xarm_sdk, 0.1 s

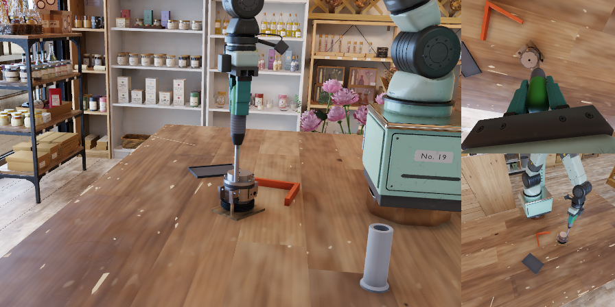R 410 113 251, 0 0 -100, -40 92 0, 33. Camera 312 1167 430, 10 -96 -26, -99 -11 3
arm.set_servo_cartesian([409.6, 113.2, 251.0, -179.9, -0.2, -156.4])
arm.set_gripper_position(301)

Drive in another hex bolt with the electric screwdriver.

arm.set_servo_cartesian([408.7, 113.7, 255.0, -179.8, -0.1, -156.4])
arm.set_gripper_position(213)
